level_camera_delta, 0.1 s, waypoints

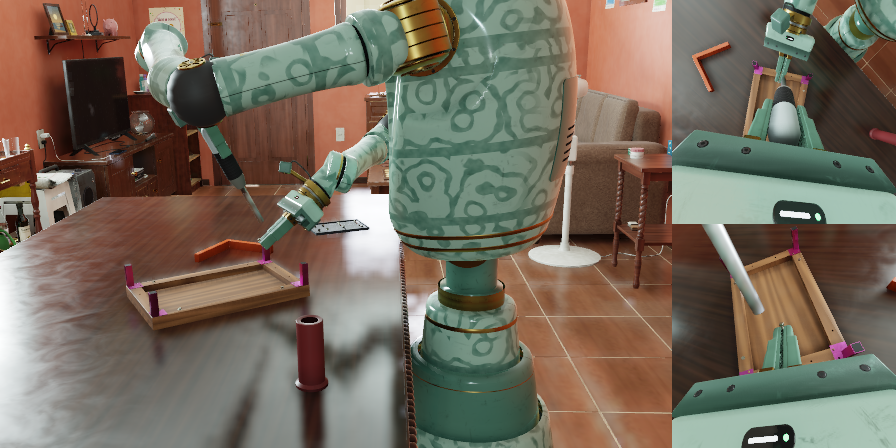R -153 390 1348, -73 61 -31, -39 1 92, 2. L -224 189 1290, 39 89 25, 48 4 -88, 32. Base. Camera 483, -1 26 97, 100 3 0

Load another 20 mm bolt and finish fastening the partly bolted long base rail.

R517493498498487505499 L511512502501504499490 B500500500
